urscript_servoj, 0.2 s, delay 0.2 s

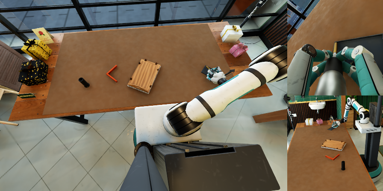R joints 66 57 103 108 55 28, 484 -471 61, 89 -8 -45, -43 16 -89, 20, tips 0 -22 144, 17 -6 141, 10 12 140, -11 14 142, -19 -7 143. Torso joints 675. Base. Camera -1 178 836, 38 -4 -92, -10 -100 0
servoj([1.1554, 0.9962, 1.7984, 1.8866, 0.9654, 0.4854])
rq_move(222)
set_thumb([0.000, -0.022, 0.144])
set_index([0.017, -0.006, 0.141])
set_middle([0.010, 0.012, 0.140])
set_ring([-0.011, 0.014, 0.142])
set_little([-0.019, -0.007, 0.143])
set_torso([0.675])
set_base([0.000, 0.000, 0.0000])

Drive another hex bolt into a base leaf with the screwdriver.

servoj([1.1750, 0.9796, 1.8270, 1.8752, 0.9737, 0.4734])
rq_move(246)
set_thumb([-0.001, -0.003, 0.132])
set_index([-0.007, 0.000, 0.124])
set_middle([-0.002, -0.003, 0.127])
set_ring([0.001, -0.006, 0.126])
set_little([0.007, -0.001, 0.125])
set_base([0.000, 0.000, -0.0005])
